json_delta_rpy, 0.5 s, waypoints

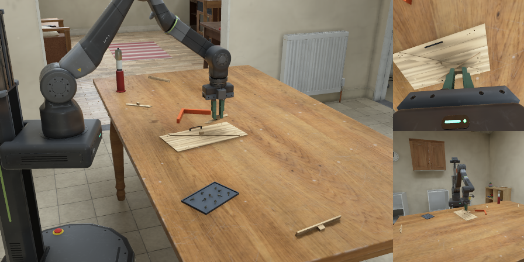R 619 103 845, 1 0 -100, 96 27 1, 17. Base. Camera 462 -1400 1420, 5 92 -39, 100 -5 0

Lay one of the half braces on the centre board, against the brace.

{"arm": {"position": {"x": -14.6, "y": 49.9, "z": -29.6}, "rotation": {"roll": 0.4, "pitch": 0.4, "yaw": 11.0}, "grip": 0.09}, "base": {"forward": -0.1, "left": 0.2, "turn_left": 0.0}}
